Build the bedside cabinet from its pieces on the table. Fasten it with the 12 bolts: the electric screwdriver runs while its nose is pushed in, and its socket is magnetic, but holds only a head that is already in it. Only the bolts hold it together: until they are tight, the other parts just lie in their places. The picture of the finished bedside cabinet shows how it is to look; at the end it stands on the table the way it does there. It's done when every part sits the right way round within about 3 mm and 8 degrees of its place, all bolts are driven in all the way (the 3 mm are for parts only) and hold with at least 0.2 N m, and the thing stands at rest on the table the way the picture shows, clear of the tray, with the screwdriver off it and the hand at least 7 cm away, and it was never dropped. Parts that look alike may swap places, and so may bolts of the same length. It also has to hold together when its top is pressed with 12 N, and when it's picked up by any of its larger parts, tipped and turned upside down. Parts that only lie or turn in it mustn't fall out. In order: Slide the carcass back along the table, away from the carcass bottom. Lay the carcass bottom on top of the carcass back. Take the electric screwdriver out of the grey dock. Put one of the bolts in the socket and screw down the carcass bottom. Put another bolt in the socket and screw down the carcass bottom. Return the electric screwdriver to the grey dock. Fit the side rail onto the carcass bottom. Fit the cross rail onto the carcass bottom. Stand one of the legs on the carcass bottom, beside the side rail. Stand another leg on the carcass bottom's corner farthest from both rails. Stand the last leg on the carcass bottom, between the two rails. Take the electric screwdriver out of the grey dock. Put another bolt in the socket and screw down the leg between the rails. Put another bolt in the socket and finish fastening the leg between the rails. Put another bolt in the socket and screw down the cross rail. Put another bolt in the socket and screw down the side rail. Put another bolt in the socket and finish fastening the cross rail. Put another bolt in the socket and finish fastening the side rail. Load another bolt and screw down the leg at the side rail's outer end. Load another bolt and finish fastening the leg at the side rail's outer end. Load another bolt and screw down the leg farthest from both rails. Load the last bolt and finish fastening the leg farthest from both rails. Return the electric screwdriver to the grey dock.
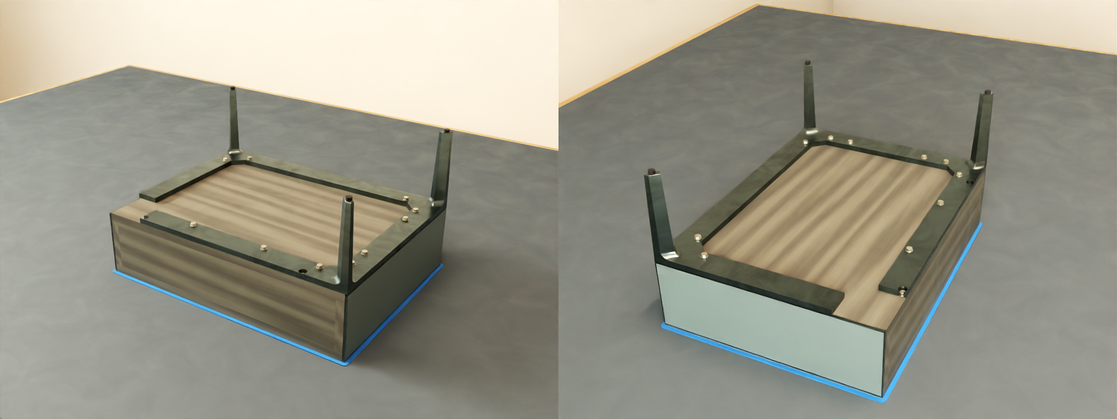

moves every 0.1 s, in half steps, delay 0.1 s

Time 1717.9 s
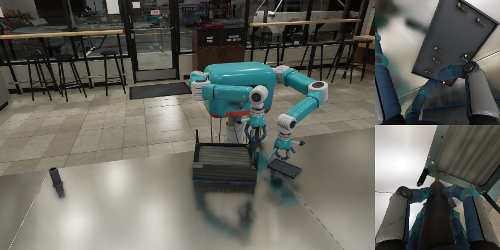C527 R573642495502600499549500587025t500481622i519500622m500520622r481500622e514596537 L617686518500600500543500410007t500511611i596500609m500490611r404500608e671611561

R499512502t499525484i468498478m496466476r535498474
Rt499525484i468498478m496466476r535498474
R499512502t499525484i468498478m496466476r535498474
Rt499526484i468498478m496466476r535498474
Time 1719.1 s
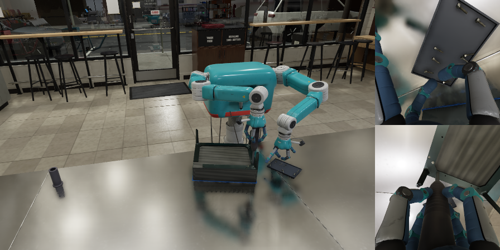C527 R573643495502600499549500587025t500481622i519500622m500520622r481500622e514596537 L617686518500600500543500410007t500510611i596500609m500490611r404500608e671611561

R499512502t499525484i468498478m496466476r535498474
Rt499525484i468498478m496466476r535498474
R499514502t499525484i468498478m496466476r535498474
Rt499525484i468498478m496466476r535498474
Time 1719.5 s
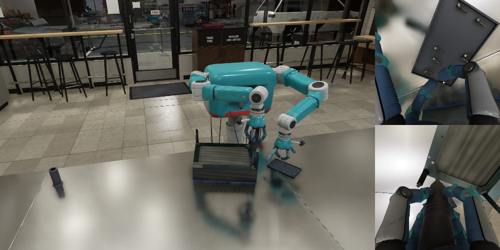C527 R573643495502600499549500587025t500481622i519500622m500520622r481500622e514596537 L617686518500600500543500410007t500511611i596500609m500490611r404500608e671611561

Rt499525484i468498478m496466476r535498474
Rt499525484i468498478m496466476r535498474
Rt499525484i468498478m496465476r535498474
Rt499525484i468498478m496465476r535498474
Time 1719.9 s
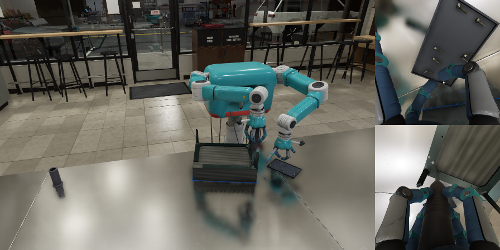C527 R573643495502600499549500587025t500481622i519500622m500520622r481500622e514596537 L617686518500600500543500410007t500510611i596500609m500490611r404500608e671611561

Rt499525484i468498478m496465476r535498475
Ri468498477m496465475r535498474
Ri468498477m496465475r535498474
R499512502i468498477m496465475r535498474
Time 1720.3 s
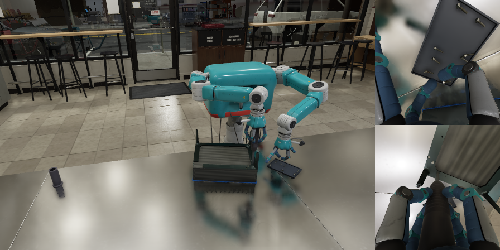C527 R573643495502600499549500587025t500481622i519500622m500520622r481500622e514596537 L617686518500600500543500410007t500511611i596500609m500490611r404500608e671611561

R499514502t499525484i468498478m496465476r535498475
Rt499525484i468498478m496465476r535498475
Rt499525484i468498478m496465476r535498475
Ri468498477m496465475r535498474
